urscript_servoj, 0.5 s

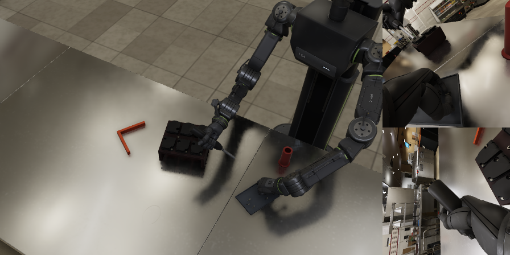R joints 37 3 -24 78 -1 -32 150, 733 -45 225, 73 64 25, 62 -45 -64, 0, tips 30 55 86, 17 30 60, 5 28 59, -7 25 56, -18 25 53. L joints 68 28 -88 46 121 -59 -71, 596 163 3, -12 -3 -99, -26 97 0, 3, tips 15 -28 90, 15 -51 92, 5 -37 62, -8 -34 55, -18 -32 50. Torso joints 690. Base. Camera 1361 515 1326, -45 -46 -76, -71 71 0
servoj([0.6479, 0.0537, -0.4182, 1.3558, -0.0157, -0.5667, 2.6184]) # right
rq_move(255) # right
set_thumb([0.030, 0.055, 0.086]) # right
set_index([0.017, 0.030, 0.060]) # right
set_middle([0.005, 0.028, 0.059]) # right
set_ring([-0.007, 0.025, 0.056]) # right
set_little([-0.018, 0.025, 0.053]) # right
servoj([1.1797, 0.4870, -1.5381, 0.8091, 2.1125, -1.0285, -1.2357]) # left
rq_move(245) # left
set_thumb([0.015, -0.028, 0.090]) # left
set_index([0.015, -0.051, 0.092]) # left
set_middle([0.005, -0.037, 0.062]) # left
set_ring([-0.008, -0.034, 0.055]) # left
set_little([-0.018, -0.032, 0.050]) # left
set_torso([0.690])
set_base([0.000, 0.000, 0.0000])

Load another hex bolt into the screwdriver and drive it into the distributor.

servoj([0.6509, 0.0541, -0.4196, 1.3561, -0.0129, -0.5739, 2.6171]) # right
set_thumb([0.028, 0.060, 0.083]) # right
set_index([0.018, 0.038, 0.047]) # right
set_middle([0.005, 0.037, 0.049]) # right
set_ring([-0.009, 0.037, 0.044]) # right
set_little([-0.018, 0.034, 0.037]) # right
servoj([1.1714, 0.4769, -1.5334, 0.7884, 2.1142, -1.0301, -1.2495]) # left
rq_move(248) # left
set_thumb([0.015, -0.029, 0.091]) # left
set_index([0.015, -0.050, 0.092]) # left
set_little([-0.017, -0.032, 0.049]) # left
set_base([0.000, 0.000, -0.0001])
